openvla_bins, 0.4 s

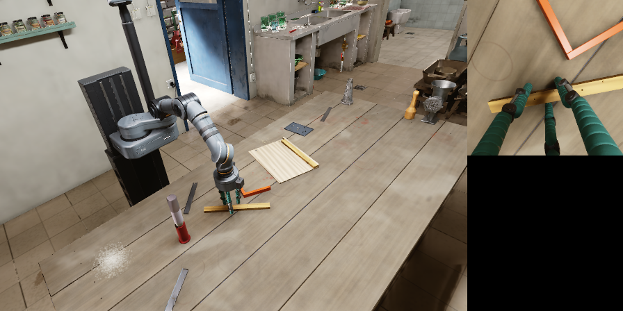R -10 214 1214, 11 75 65, 86 -40 32, 53. Base. Camera 1657, -10 -81 -58

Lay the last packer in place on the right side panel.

128 130 130 113 129 130 111 128 128 128
